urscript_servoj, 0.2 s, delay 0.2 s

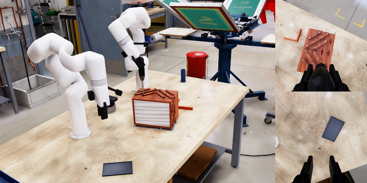R joints 21 -28 -33 129 -16 76 -67, 400 -450 289, 0 0 -100, 88 -47 0, 34. L joints 37 -6 30 100 -27 89 -83, 328 -30 398, 44 24 -86, 48 -88 1, 34. Camera 1299 -1315 907, -57 73 -39, 80 59 -7
servoj([0.3725, -0.4919, -0.5812, 2.2478, -0.2721, 1.3235, -1.1704]) # right
rq_move(156) # right
servoj([0.6398, -0.1055, 0.5287, 1.7394, -0.4769, 1.5471, -1.4449]) # left
rq_move(157) # left

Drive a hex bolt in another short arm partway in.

servoj([0.6402, -0.1088, 0.5283, 1.7579, -0.4754, 1.5381, -1.4410]) # left
rq_move(255) # left
